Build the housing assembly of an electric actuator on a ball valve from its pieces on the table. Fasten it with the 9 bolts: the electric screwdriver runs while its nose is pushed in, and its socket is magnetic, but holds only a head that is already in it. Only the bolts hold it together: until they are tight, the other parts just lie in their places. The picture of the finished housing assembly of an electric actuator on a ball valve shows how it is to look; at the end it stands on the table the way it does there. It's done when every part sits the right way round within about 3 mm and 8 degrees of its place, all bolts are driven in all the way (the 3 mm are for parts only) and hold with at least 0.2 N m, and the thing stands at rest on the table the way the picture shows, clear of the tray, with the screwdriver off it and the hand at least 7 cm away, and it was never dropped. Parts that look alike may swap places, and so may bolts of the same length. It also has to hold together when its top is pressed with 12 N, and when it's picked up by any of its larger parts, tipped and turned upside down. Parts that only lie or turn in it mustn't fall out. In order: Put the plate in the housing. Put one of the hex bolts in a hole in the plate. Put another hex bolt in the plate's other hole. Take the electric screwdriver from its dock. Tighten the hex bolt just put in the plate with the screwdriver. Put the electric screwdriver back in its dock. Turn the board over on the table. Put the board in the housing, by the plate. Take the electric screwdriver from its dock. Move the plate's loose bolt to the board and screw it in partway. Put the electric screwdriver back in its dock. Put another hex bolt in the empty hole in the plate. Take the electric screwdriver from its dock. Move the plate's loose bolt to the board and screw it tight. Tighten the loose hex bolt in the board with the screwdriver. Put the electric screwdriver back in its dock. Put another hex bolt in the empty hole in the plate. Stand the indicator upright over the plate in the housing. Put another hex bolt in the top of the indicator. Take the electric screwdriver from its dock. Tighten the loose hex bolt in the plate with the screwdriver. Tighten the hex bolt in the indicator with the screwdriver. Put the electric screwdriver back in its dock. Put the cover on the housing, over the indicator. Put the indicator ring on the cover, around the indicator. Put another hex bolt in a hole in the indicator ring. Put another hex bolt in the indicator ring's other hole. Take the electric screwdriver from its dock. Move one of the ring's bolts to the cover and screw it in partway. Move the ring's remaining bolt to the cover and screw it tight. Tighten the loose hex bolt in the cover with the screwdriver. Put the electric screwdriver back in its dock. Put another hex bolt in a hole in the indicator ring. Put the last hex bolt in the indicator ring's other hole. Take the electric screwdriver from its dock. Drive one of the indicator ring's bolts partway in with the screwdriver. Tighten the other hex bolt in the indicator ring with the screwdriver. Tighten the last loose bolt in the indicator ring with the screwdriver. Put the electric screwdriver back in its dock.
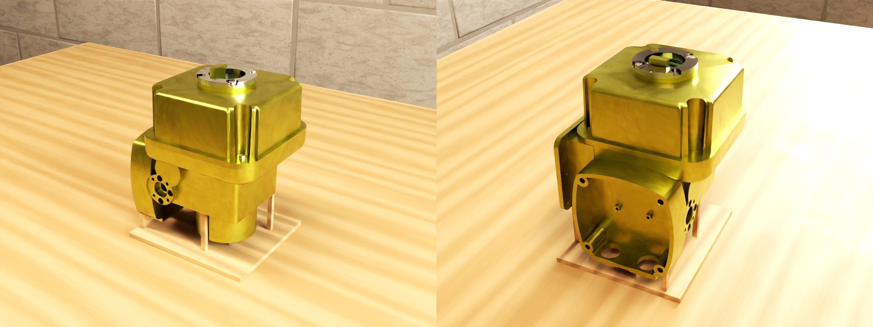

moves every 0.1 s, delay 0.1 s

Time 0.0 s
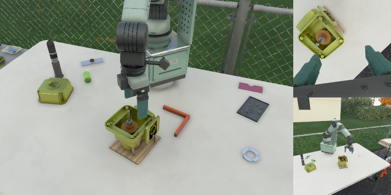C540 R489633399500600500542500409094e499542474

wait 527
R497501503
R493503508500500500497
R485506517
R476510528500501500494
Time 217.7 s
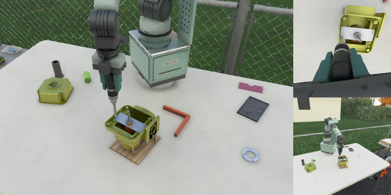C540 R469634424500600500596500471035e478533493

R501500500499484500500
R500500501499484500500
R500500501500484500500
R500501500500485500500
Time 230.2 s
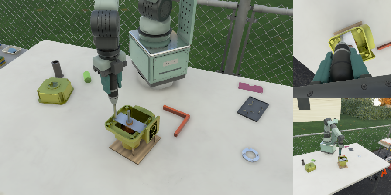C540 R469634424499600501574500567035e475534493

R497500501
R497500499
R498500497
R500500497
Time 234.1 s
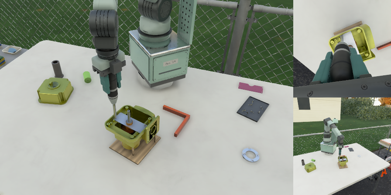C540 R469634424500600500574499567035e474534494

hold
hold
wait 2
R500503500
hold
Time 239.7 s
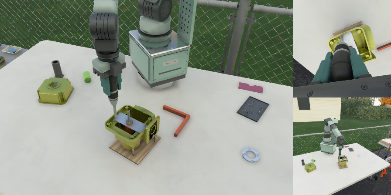C540 R469636424501600501574499568035e475535492

hold
hold
hold
hold
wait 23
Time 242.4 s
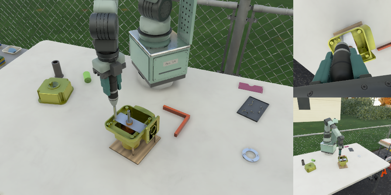C540 R469636424501600501574499567035e475535492

hold
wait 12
R499500500
R499495500
R499486501499501501500
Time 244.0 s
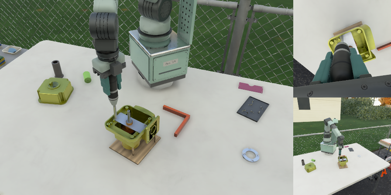C540 R469636424501600501574499567035e475534493

R498477503499503501500
R494475509500509501500
R487482515500515500500
R481490522500519500500
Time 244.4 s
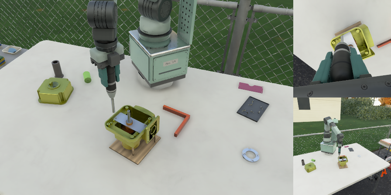C540 R467628426500600500579500561035e477531497

R478495526500520500500
R478499528500519500500
R477499529500520500500
R477498529501520500500
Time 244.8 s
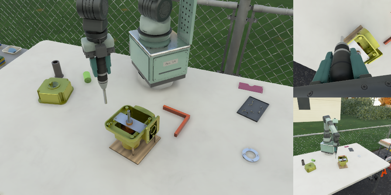C540 R458626437500600499593500536035e478527504

R477498528501520500500
R477499529500519500500
R477499530500519500500
R477499529500519500500
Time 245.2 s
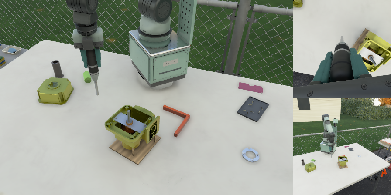C540 R449626449500600500600500508035e479524511

R475499529500520500500
R475499529500520500500
R477499529500520500500
R478498528500519500500
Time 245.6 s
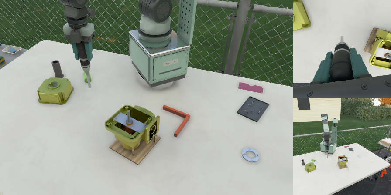C540 R439626462500600500598500479035e479522516

R477498529501520500500
R476499529501520500500
R476499529500519500500
R476500530500520500500
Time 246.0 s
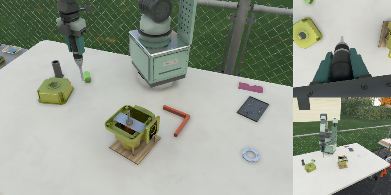C540 R429626474500600500588500453035e479522519

R477500528500520500500
R478500528500519500500
R478499528500519501500
R478499529500520501500
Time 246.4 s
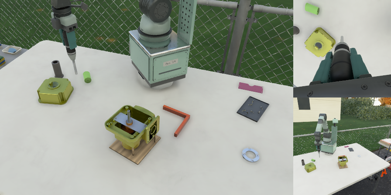C540 R420626486500600500571500430035e477522522

R477499528500520500500
R477499528500520500500
R476498529500520500500
R477498528500519500500
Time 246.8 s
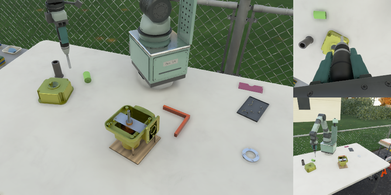C540 R410626498500600500548500412035e473523524

R476500529500520500500
R478500528501519500500
R478498529501519500500
R478497529500519500500
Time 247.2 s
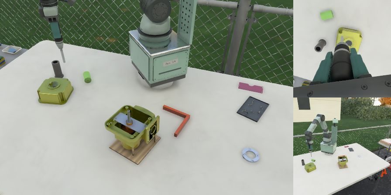C540 R401626510500600500522500402035e469525526

R477498529500519501500
R477499529500520501500
R478500528500520500500
R478500527500519500500
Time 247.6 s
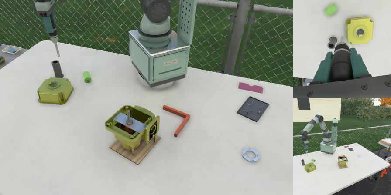C540 R392626522500600500493500400035e463527528

R477501527500519500500
R479507524500520500500
R482514521500520500500
R487522516500519501500
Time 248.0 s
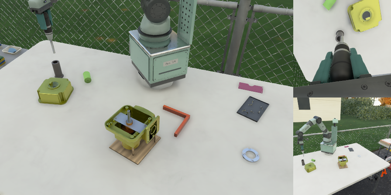C540 R383628533500600500465500406035e456532530

R491528514500519501500
R495533510500515500500
R497536505500509500500
R499539502
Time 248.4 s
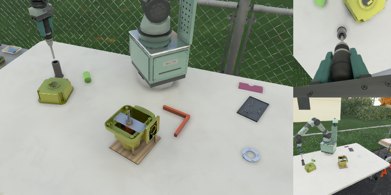C540 R379641538500600500444500417035e448537530

R500537499500501500500
R500534499
R500531499
R501524500
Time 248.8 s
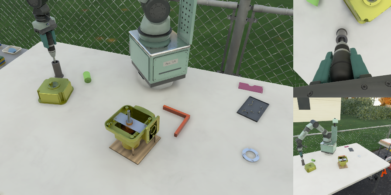C540 R379657538500600500442500419035e441544529

R501515499
R500506500
hold
hold
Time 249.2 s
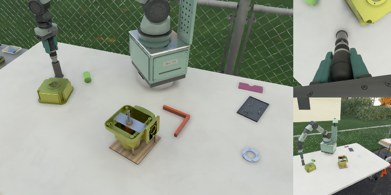C540 R379663538500600500442500418035e438548529

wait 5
R500500500
R500502500
R500503500
R499504500
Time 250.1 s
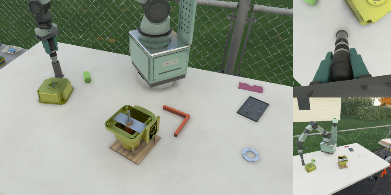C540 R379663538500600500442500418035e438548529

R499504500
R500503500
R501503500
R500503500
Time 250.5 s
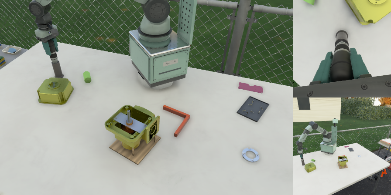C540 R379665538500600500442500418035e437549529

R500503500
R500499500
hold
hold
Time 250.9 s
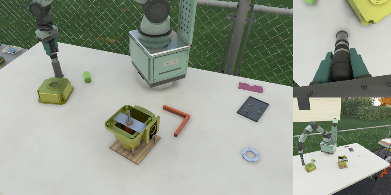C540 R379666538500600500442500418035e436550529

hold
hold
hold
hold
R499500499500500500519
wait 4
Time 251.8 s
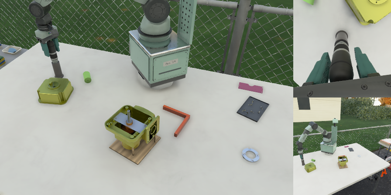C540 R379666538500600500442500418054e436550529

hold
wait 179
R500497500
R500491500
R500482500
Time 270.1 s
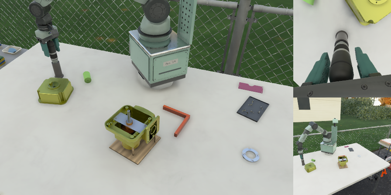C540 R379666538500600500442500418054e437550529

R500470500
R500459500
R501454500
R507457495501496501500
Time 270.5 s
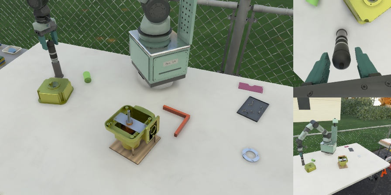C540 R379654538500600500442500418054e442544529

R517467485502491502500
R526479474502487502500
R533491465502485503500
R536498460501484503500
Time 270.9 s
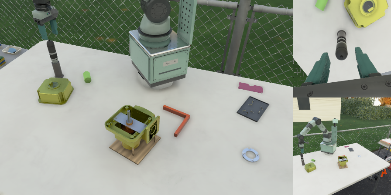C540 R385640532497600502451500413054e453534527

R535500458501484503500
R534499459501485503500
R535500458501485503500
R534501458501485503500
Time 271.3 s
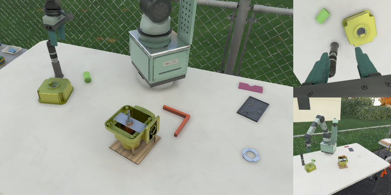C540 R400639515491600502472500404054e465527522

R535501456501484504500
R535500455500484504500
R535500454500485503500
R535500454500485503500
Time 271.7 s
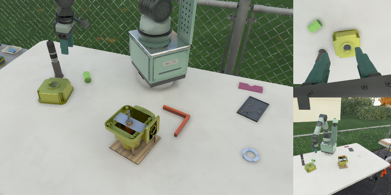C540 R414639497486599501495500400054e476523518

R536499455499485503500
R536499456499485504500
R536499456499485504500
R537500456499485503500
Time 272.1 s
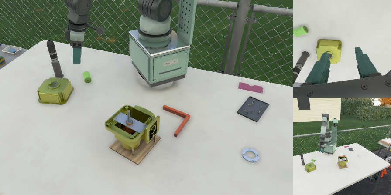C540 R429639478481598497516500401054e484522514

R536500460499485503500
R538501463499484503500
R542500468498485502500
R546500474498485501500
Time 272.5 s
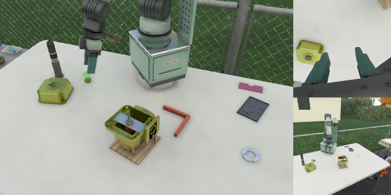C540 R444639460477597491538501408054e490522509

R550500480499485501500
R553500486500484501500
R553500492499485501500
R555500493499485500500
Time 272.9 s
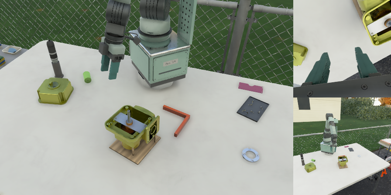C540 R464639451478596485557500418054e498520509

R554502493500485500500
R545502494500487500500
R525501497e501500501
hold
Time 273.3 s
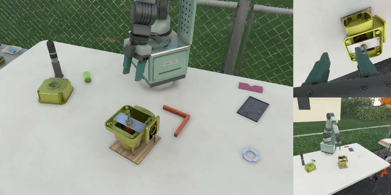C540 R486639448481596480573500432054e504519511

Re490500501
Re488500501
hold
R506500499500498500504e493500501
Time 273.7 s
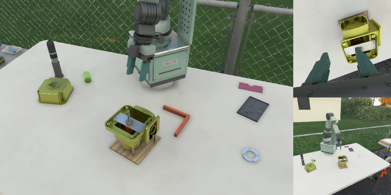C540 R488639448481596479574500433054e501519511

R526500498500493500500
R546500496500488500500
R556500493499485500497
R557500492499485500500
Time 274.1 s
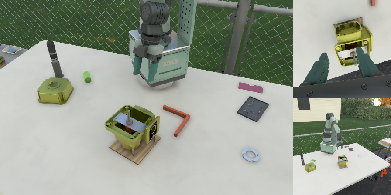C540 R498639447483596478580500440058e502519511

R558499493499484500500
R558499495500484500500
R558499496500485500500
R557499498500485500500
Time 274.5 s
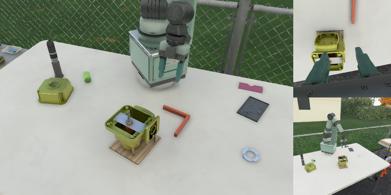C540 R521639444488596474591500459055e507520508

R552500505500485500500e505505488
R549500512500484499500e499504489
R546499520501484499500e498504492
R543499528502485499500e500503494
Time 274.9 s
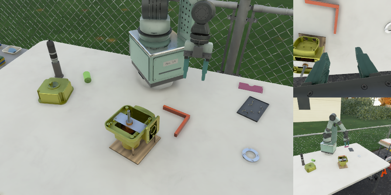C540 R544639446494596472598500480055e510522503

R540501535502485500500e500503494
R539501542502484500500e500503493
R537501544503485500500e501504491
R536500544503485500500e502507487
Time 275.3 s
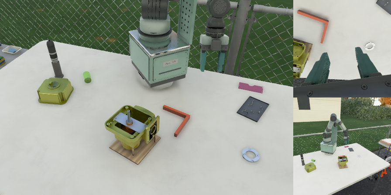C540 R561639460500596473600501503055e510523500

R535501544503485500500e505510482
R535501545503485500500e509512479
R536501545504484500500e516515477
R536501545503484501500e522517476
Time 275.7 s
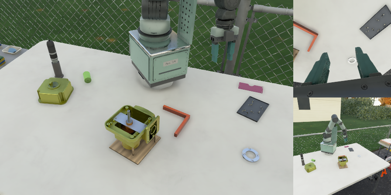C540 R576639478505597478597500524055e513527494

R536501546503485501500e528518479
R536502546503485501500e533519482
R535503543503485501500e537519486
R534507538503485501500e539524485
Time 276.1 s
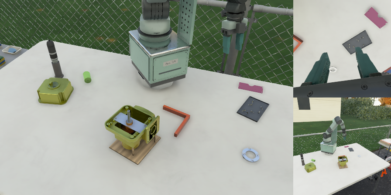C540 R592639497508598483589500545055e524534485

R531514531503485501500
R529523525503484502500
R526532516503484502500
R522539509503485502500
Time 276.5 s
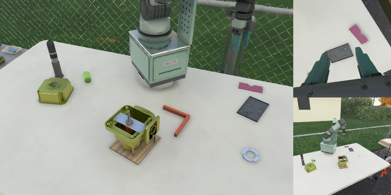C540 R605645511509599489577500564055e541544480

R518547504503485503500
R516551501503485503500
R517554499502485503500
R518554498502485503500e528548492
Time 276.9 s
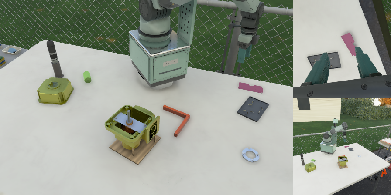C540 R613664513506600495561500579055e555560476

R517551499502485503500
R514547499502486502500e519548493
R512538498501489502500e512544493
R509531497501492502500e508538494
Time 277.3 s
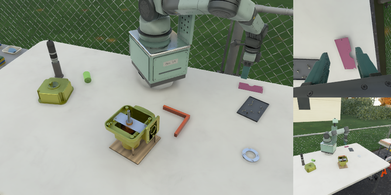C540 R620685513502600499543500590055e566580473

R506521499e504526496
R503514500500498500500
R501506500
Re499504498
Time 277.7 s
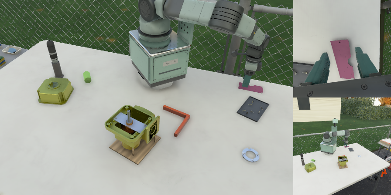C540 R623695512500600500536500593055e568592471

hold
hold
R500500500
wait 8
R500501500
R500503501
